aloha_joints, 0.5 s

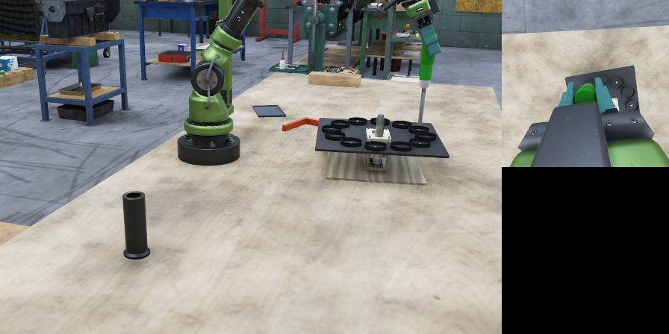R joints -17 25 -5 68 -18 72 -17, 550 128 306, 44 8 -89, 16 -99 -1, 37. Camera 563 -1418 504, -28 90 -33, 95 30 1
[-0.293, 0.433, -0.085, 1.181, -0.317, 1.248, -0.293, 0.39]

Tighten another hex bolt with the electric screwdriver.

[-0.296, 0.434, -0.077, 1.204, -0.302, 1.215, -0.280, 0.28]
